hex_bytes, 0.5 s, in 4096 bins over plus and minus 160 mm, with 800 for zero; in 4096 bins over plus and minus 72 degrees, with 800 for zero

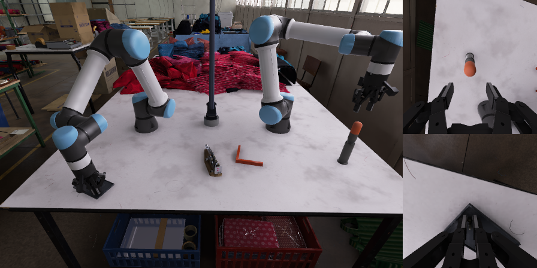R -449 653 645, 6 99 9, -97 8 -22, 10. L 691 392 851, 0 100 0, -97 0 -23, 60. Camera 686, -1 52 85, 100 1 0

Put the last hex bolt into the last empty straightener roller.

7EC77870E8267F87D3E5E8008008008008008004B3
